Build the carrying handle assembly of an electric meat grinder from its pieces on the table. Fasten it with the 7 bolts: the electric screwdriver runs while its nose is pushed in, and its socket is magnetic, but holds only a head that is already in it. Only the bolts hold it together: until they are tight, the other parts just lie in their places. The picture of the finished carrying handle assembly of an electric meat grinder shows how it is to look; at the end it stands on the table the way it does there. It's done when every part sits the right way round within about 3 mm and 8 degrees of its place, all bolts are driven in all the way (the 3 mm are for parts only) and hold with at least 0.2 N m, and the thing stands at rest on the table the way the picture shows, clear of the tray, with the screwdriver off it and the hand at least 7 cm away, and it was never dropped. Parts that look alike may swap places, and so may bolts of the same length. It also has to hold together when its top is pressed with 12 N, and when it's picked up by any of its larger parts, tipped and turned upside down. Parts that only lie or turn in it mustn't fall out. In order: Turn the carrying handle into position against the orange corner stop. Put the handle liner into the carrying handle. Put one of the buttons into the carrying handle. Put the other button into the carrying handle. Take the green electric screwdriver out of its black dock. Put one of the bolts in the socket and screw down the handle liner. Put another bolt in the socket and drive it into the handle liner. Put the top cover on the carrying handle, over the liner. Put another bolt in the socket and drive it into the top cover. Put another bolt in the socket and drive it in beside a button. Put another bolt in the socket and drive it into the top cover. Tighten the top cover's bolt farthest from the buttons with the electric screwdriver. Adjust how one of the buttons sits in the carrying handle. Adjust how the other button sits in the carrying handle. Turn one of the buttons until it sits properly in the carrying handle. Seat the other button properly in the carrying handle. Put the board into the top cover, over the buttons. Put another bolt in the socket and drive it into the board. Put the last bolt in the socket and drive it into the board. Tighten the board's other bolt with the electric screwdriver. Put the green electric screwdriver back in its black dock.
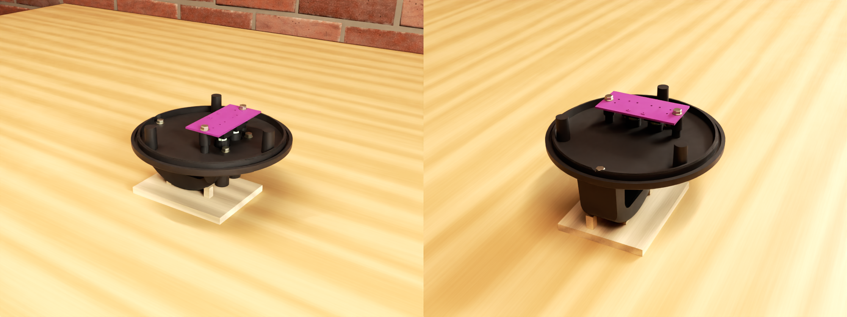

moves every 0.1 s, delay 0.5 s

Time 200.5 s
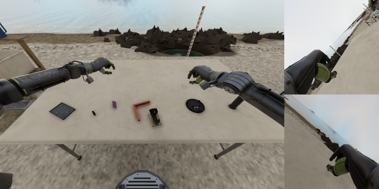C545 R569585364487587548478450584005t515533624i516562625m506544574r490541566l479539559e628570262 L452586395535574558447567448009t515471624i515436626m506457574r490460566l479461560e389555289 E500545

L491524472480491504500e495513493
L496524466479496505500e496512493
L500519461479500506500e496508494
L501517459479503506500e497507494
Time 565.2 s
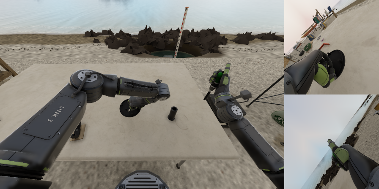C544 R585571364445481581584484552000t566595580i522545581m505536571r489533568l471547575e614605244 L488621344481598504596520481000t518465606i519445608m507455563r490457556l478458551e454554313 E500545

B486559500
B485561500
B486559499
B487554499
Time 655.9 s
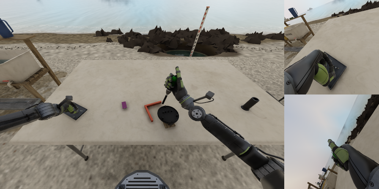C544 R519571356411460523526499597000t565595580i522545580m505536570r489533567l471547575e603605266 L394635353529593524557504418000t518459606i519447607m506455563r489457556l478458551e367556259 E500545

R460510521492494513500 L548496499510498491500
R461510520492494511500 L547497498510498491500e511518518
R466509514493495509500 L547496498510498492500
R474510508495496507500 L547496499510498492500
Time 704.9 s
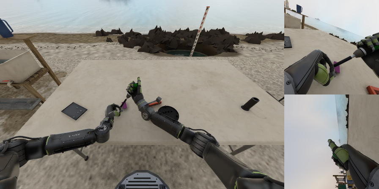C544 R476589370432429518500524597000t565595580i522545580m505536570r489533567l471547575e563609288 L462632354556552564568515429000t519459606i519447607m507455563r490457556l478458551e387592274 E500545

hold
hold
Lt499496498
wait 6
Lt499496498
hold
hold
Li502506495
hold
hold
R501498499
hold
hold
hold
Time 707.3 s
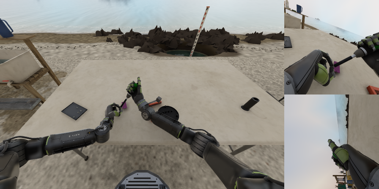C544 R477589370432429518500524597000t565595580i522545580m505536570r489533567l471547575e563609288 L462632354556552564568515429000t518459606i521446607m507455563r490457556l478458551e387592274 E500545

hold
L501499499t500497498i499505497
Lt500499500i500501500
Lt500502500i500498500
Lt500504500i501496500
Lt500507500i500493500m500500501r500500501l500500501
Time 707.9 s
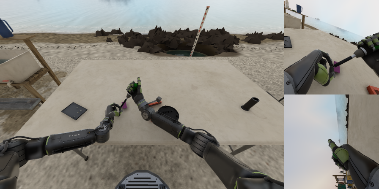C544 R477589370432429518500524597000t565595580i522545580m505536570r489533567l471547575e563609288 L462632354556552564568515429000t518459606i521447607m507455563r490457556l478458551e387592274 E500545

Lt500508501i499493500m500501505r500501502l501502503
Li498495501m500502507r500502506l501503504
Lt500503500m500501507r500501504l500501504
Lm500500506l500500503
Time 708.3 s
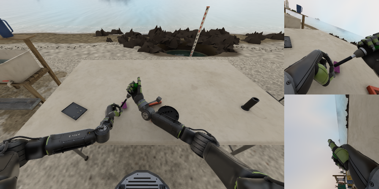C544 R477589370432429518500524597000t565595580i522545580m505536570r489533567l471547575e563609288 L462632354556552564568515429000t518460606i520446607m507455563r490457556l478458551e387592274 E500545

Li499500500r500502503l500500503
Lr500502504
Lm500500501
Lr500500502l501500501
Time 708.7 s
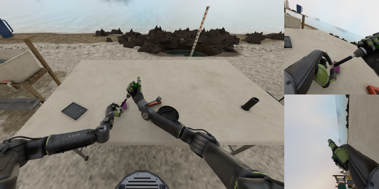C544 R477589370432429518500524597000t565595580i522545580m505536570r489533567l471547575e563609289 L462632354556552564568515429006t518468607i519438608m507457569r490459560l478460555e387592274 E500545

Lr500499501l501500501
hold
hold
hold
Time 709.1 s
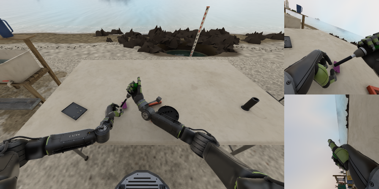C544 R477589370432429518500524597000t565595580i522545580m505536570r489533567l471547575e563609288 L462632354556552564568515429006t518468606i518438608m507457573r490461564l478460558e387592274 E500545

hold
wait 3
R502497499
R503496500
R505492502
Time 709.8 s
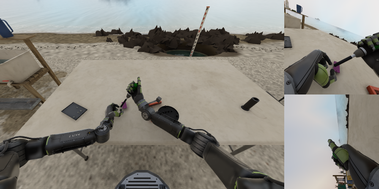C544 R477589370432429518500524597000t565595580i522545580m505536570r489533567l471547575e563609288 L462632354556552564568515429006t518468606i518438608m507457574r490460566l479460559e387592274 E500545

R507487504
R509480505 L501497499
R512472506e511492506 L501495499
R516470502501501498500 L504490498499502501500e499501497
R521475494503502495500 L511484495496505504500
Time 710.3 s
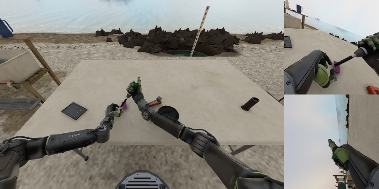C544 R477589370432429518500524597000t565595580i522545580m505536570r489533567l471547575e564609289 L462632354556552564568515429006t518468606i518438608m507457574r490460566l479460559e387592274 E500545

R526484483505504492500 L520482490491511509500
R532490473507506489500 L530481485488517514500
R534494467507507487500 L538484481486521517500
R534495465508508486500 L543487479486523520500
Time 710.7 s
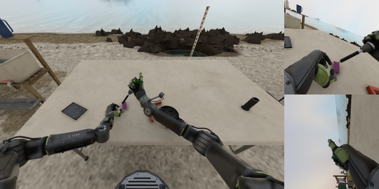C544 R481580373432429518501524597000t565595580i522545580m505536570r489533567l471547575e569607290 L462631354556552564568515428006t518468606i518438608m507457574r490460566l479460559e387592274 E500545

R534495465508508485500 L544489478487524522500e524477540
R535496466507507485500 L544489477489525524500
R535496467506507485500e543488470 L544489477492525524500
R534496467506508485500 L545491477494524525500
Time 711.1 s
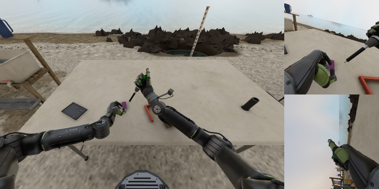C544 R493574364424438518510516598000t565595580i522545580m505536570r489533567l471547575e581612278 L472625348558568545551513415006t518469606i518438608m507457574r490460566l479460559e388586281 E500545

R533496466506507485500 L546490477496523525500e556475539
R533495466505507485500 L546488476498524524500
R530497469504507486500 L543488475501524519500
R524500475503506488500 L541491475501524512500
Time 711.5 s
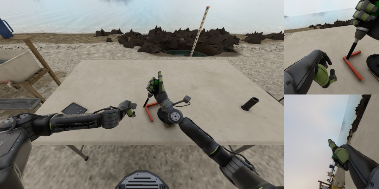C544 R507574350414454521523502597000t565595580i522545580m505536570r489533567l471547575e595613262 L490621338541590513514507401006t518469606i518438608m507457574r490460566l479460559e400577298 E500545

R515505482502503492500 L534495479501521506500e532491508
R507508490502501496500 L524500485501515501500
R502509496 L514504492500509499500
R500507499 L506505496
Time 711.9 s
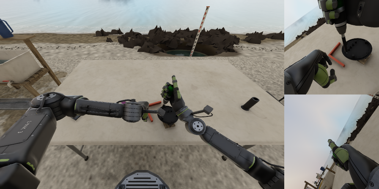C544 R521573336408473528532488594000t565595580i522545580m505536570r489533567l471547575e615597251 L508617328508600499477501403006t518469606i518438608m507457574r490460566l479460559e424567312 E500545

L501504498
R499501499 L499502499
R499499499500501499500 L499500499500500500500
R499499499
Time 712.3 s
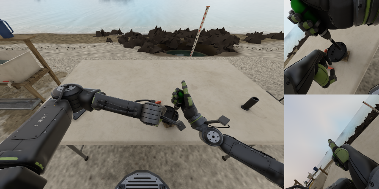C544 R526576330407481532535482592000t565595580i522545580m505536570r489533567l471547575e619592245 L521616320500600500452500413006t518469606i518438608m507457574r490460566l479460559e433565315 E500545

hold
hold
hold
Lt501498500i500497503
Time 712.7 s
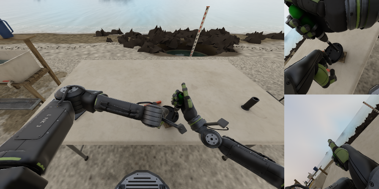C544 R527578330407481532535482592000t565595580i522545580m505536570r489533567l471547575e619593244 L522618320500600500450500413006t518469606i518438608m507457574r490460566l479460559e434566314 E500545

Lt506488500i500486510m500501498
Lt512471496i502472514m499500498r500500498l500501499
Lt513461490i508464510m499502493r500502495l500501498
Lt510468489i508470503m499501494r500501496l499501498
Lt505483493i507481499m500501495r500501497
Lt502492495i505492499m500501496l500500499
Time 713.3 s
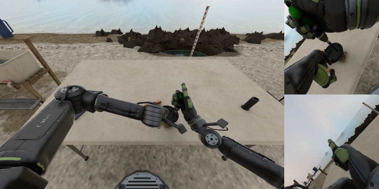C544 R527578330407481532536482592000t565595580i522545580m505536570r489533567l471547575e619593244 L522618320500600500450500413006t518467606i518436610m507457574r490460566l479460559e434566314 E500545

Lt500495497i503497499r500500498
Lr500500499
Lr500501499l500501499
Li500499500r500501499
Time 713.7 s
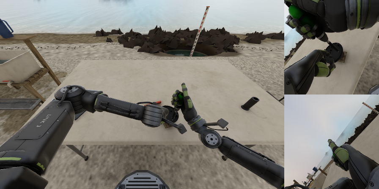C544 R527578330407481532536482592000t565595580i522545580m505536570r489533567l471547575e619593244 L522618320500600500450500413000t532429598i525396622m505458567r490461562l478461557e434566314 E500545

hold
Lr500500499l500500499
Ll500500499
hold
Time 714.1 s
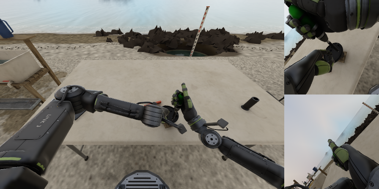C544 R527578330407481532536482592000t565595580i522545580m505536570r489533567l471547575e619593244 L522618320500600500450500413000t533422594i529391621m506459564r490462560l478462556e434566314 E500545

hold
hold
hold
hold
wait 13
